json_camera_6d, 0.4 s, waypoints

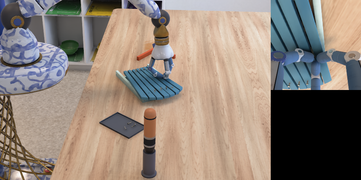R 119 -51 1892, 7 93 36, 97 2 -24, 8, tips 0 -13 132, 10 5 131, -10 5 132. Base. Camera 903, 0 -88 -48
{"arm": {"position": [0.119, -0.051, 1.892], "rotation": [0.228, -0.372, 0.900, 0.971, 0.017, -0.239], "gripper": 0.008, "thumb": [0.000, -0.013, 0.132], "index": [0.010, 0.005, 0.131], "middle": [-0.010, 0.005, 0.132]}, "base": [0.000, 0.000, 0.000]}

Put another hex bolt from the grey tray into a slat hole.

{"arm": {"position": [0.117, -0.051, 1.894], "rotation": [0.225, -0.412, 0.883, 0.973, 0.053, -0.223], "gripper": 0.012, "thumb": [0.000, -0.014, 0.133], "index": [0.012, 0.007, 0.132], "middle": [-0.012, 0.007, 0.133]}, "base": [0.000, 0.000, 0.000]}
